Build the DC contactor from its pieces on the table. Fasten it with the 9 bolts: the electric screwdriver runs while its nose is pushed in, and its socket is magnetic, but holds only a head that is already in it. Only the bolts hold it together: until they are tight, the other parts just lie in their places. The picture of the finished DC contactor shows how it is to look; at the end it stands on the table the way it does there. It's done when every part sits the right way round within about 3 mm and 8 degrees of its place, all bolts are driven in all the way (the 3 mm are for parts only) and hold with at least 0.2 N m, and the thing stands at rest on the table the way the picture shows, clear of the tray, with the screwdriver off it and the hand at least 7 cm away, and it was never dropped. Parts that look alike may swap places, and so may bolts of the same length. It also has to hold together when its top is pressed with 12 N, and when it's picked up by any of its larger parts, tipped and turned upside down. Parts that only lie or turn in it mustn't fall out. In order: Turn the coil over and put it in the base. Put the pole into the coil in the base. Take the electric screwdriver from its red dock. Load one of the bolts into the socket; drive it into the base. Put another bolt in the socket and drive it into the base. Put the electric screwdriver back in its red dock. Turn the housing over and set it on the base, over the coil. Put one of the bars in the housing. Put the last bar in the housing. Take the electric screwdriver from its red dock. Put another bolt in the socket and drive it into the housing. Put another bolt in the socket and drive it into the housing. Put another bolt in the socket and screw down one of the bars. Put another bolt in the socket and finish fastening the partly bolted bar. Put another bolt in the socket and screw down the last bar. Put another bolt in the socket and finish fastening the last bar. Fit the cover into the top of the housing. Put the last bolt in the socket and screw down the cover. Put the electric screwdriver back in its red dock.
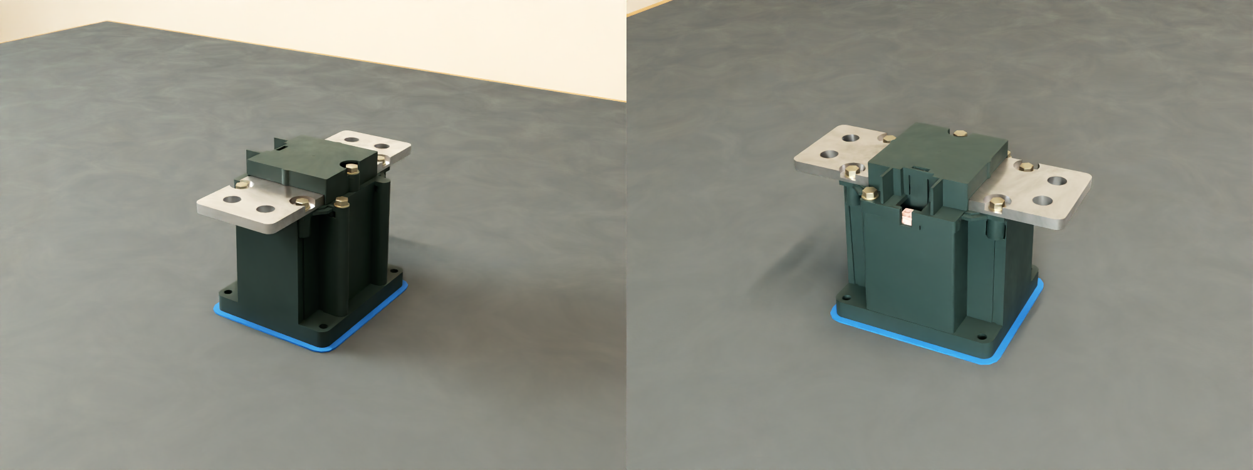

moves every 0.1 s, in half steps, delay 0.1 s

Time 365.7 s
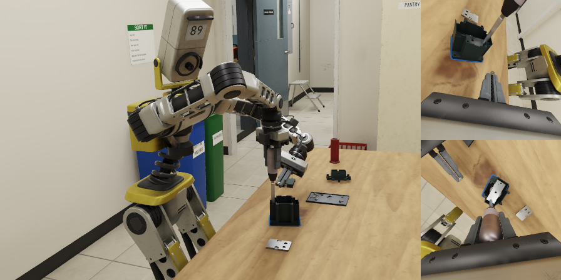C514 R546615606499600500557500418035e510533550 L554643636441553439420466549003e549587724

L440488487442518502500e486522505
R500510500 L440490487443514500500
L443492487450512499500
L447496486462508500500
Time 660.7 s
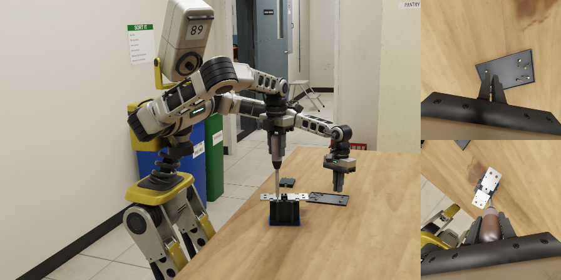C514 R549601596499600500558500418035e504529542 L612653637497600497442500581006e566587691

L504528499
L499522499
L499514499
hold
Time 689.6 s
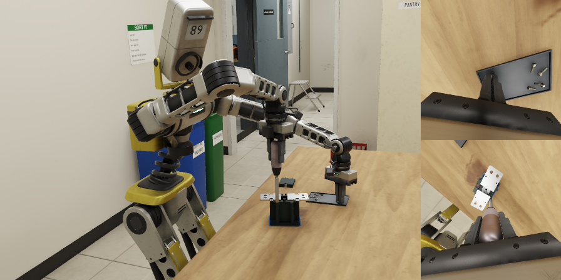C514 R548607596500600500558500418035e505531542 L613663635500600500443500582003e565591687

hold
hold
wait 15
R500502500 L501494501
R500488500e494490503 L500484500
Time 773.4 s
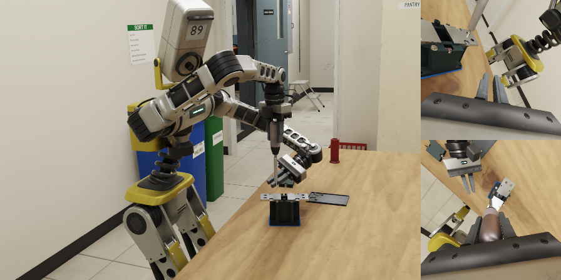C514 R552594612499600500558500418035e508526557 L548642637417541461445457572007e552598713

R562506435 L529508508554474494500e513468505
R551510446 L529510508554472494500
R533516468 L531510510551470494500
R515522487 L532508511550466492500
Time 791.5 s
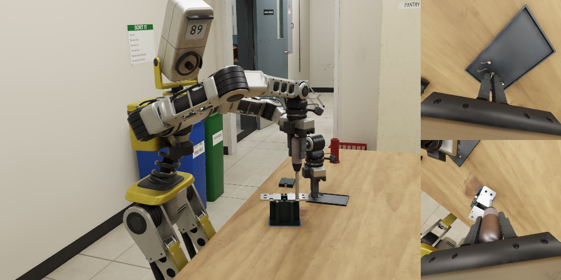C514 R565605598500600499558500418035e512536551 L592663650500600500513500401007e559585710

hold
hold
hold
hold
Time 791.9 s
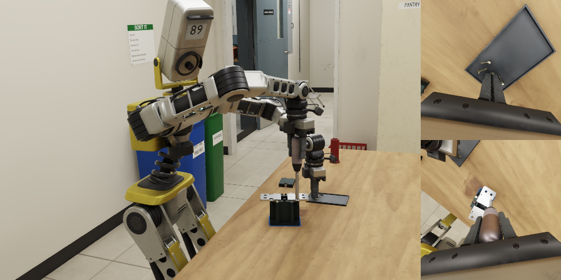C514 R565605598500600499558500418035e512536551 L592663650500600500513500401003e559585710

hold
R499510501
hold
hold
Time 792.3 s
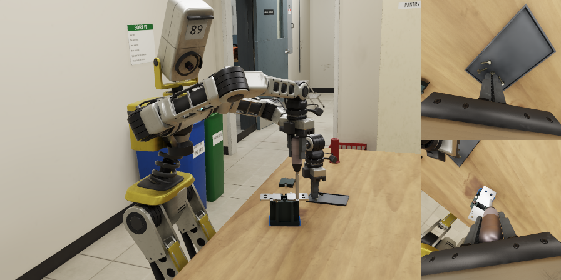C514 R565605598500600499558500418035e512536551 L592663650500600500513500401003e559585710

R500508500
hold
hold
R500510500
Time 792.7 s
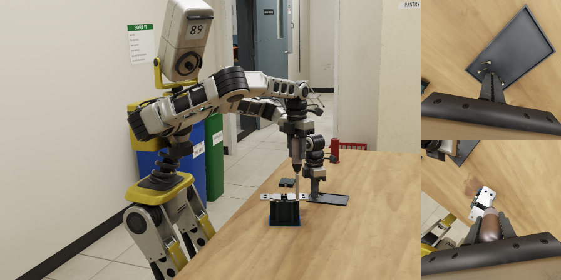C514 R565605598500600499558500418035e512536551 L592663650500600500513500401003e559585710

hold
hold
hold
R500510500
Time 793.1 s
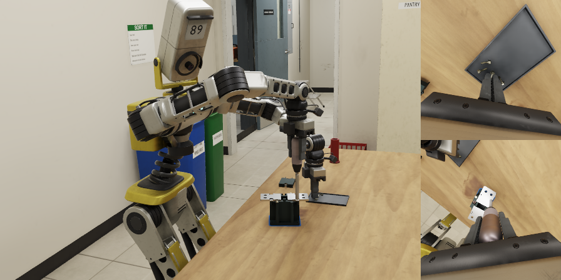C514 R565605598500600499558500418035e512536551 L592663650500600500513500401003e559585710

hold
hold
hold
R500510500
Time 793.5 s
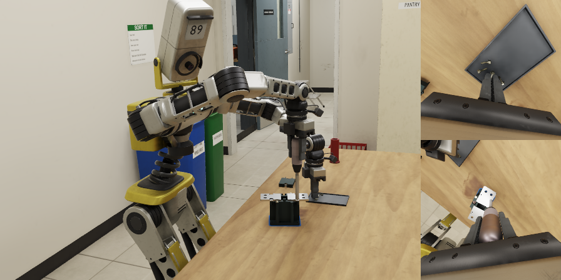C514 R565606598500600499558500418035e512536551 L592663650500600500513500401003e559585710

hold
hold
hold
hold
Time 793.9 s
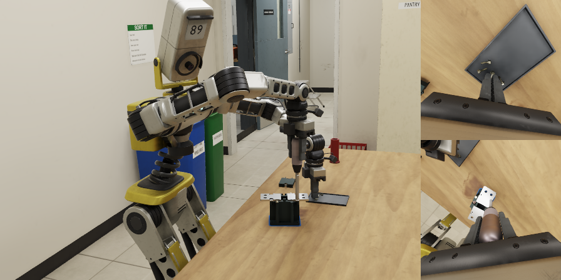C514 R565606598500600499558500418035e512536551 L592663650500600500513500401003e559585710

hold
R499510501
hold
hold
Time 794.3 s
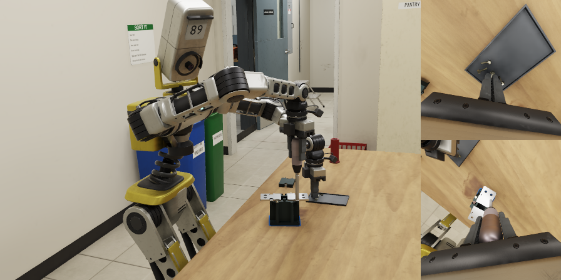C514 R565606598500600499558499418035e512536551 L592663650500600500513500401003e559585710

R500510500
hold
hold
hold
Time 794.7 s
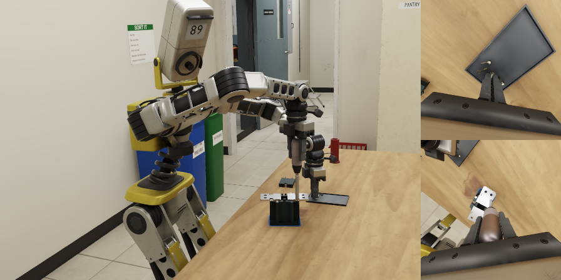C514 R565606598500600499558500419035e512537551 L592663650500600500513500401003e559585710

hold
hold
hold
hold
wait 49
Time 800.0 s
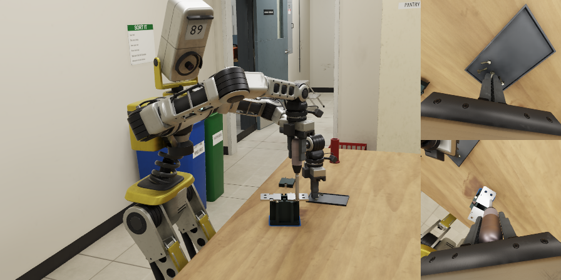C514 R565606598500600499558500418035e512537551 L592663650500600500513500401003e559585710

hold
hold
hold
hold
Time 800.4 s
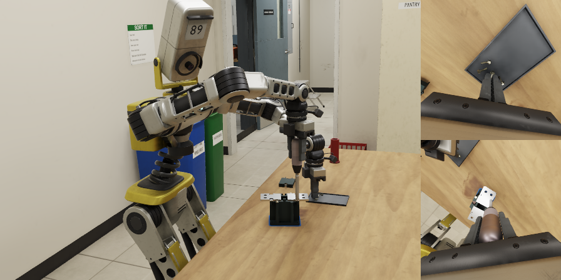C514 R565606598500600499558500418035e512537551 L592663650500600500513500401003e559585710

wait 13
R500502500 L500494500
R499490501 L500482500
R497478503 L493468498496508504500
R494466505 L478460493490522509500
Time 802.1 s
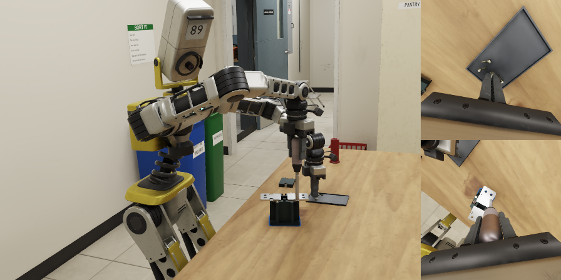C514 R565605598500600499558499418035e512536551 L592660650500600500512500401003e559584710

R488460511 L466462490482536513500
R482474519 L462472488478546515500
R479486525 L462482488474550516500
R476488527e494482511 L459486488471552516500
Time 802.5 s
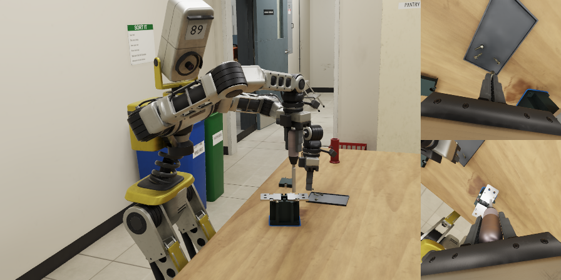C514 R562599601500600500558500418035e511533552 L585653648489599488485487402003e557582715

R475488529 L459486488468552513500
R470488530 L459486488468550510500
R469490534 L459486488466548507500
R467490535 L457488488463548507500
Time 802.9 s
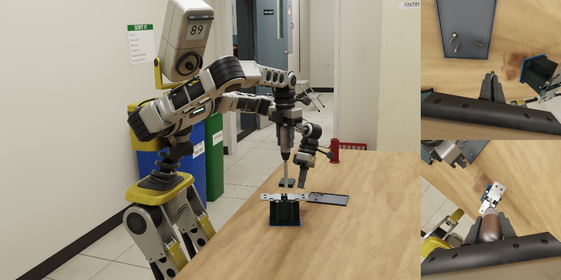C514 R556597607500600500558500418035e510530554 L576650645474593473453463420003e555582719

R466492537 L458490487460548504500
R466492537 L458490487459546502500
R466492537 L458488487457544501500
R467492535 L459488488458542498500
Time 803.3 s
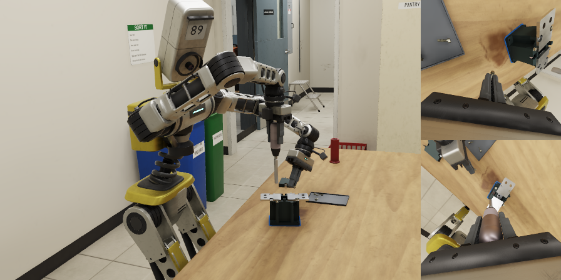C514 R549595615500600500558500418035e509527556 L567648642459582459432443454003e552583722

R469494534 L459490488455540495500
R469494534 L458490487452538495500
R469496531 L458490487452536495500
R470498530e495486518 L459490488451534493500e491510505
